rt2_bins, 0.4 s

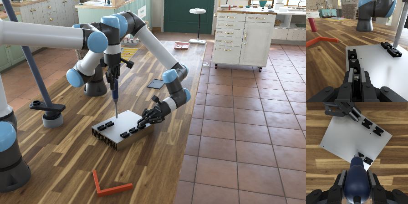R 364 -11 270, 0 -1 -100, 0 -100 1, 34. L 494 -2 77, -62 -75 -22, -77 64 0, 10. Camera 802 -1122 781, -20 87 -46, 97 22 0

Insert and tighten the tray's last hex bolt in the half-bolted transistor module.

0 194 125 125 128 128 128 183 132 151 136 139 131 130 225
